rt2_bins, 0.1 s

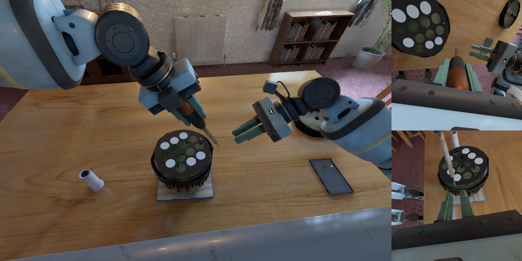R 428 -167 262, 0 77 -64, 100 0 0, 16. L 425 -40 357, 2 -49 -87, 0 -87 49, 31. Base. Camera 146 -9 630, 65 -8 -75, -12 -99 0

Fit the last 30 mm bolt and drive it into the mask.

0 128 117 129 128 128 128 218 127 143 128 147 128 128 253 128 128 128
